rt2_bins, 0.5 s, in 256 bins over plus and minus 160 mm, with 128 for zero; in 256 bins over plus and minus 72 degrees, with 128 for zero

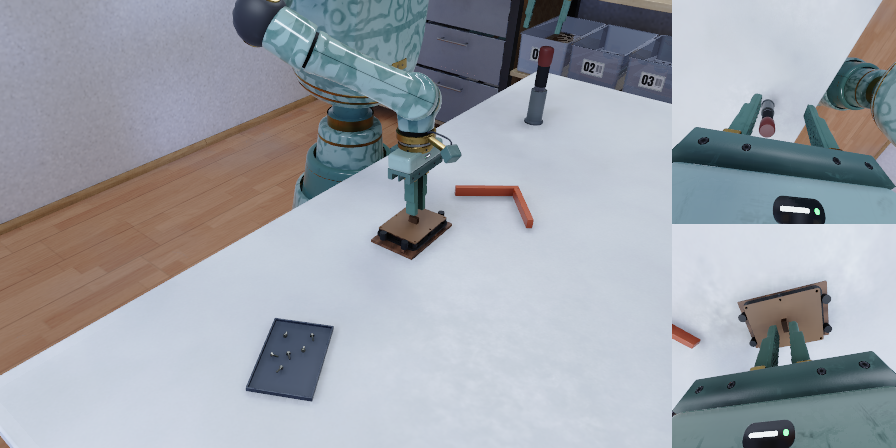R 469 -361 824, 8 1 -100, 5 -100 0, 15. L 408 193 1024, 1 -26 -96, -96 -27 7, 60. Base. Camera 1021 -1203 1446, -55 62 -55, 75 67 0

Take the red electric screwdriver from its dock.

0 128 128 128 128 128 128 219 126 168 111 151 129 165 116 128 128 128
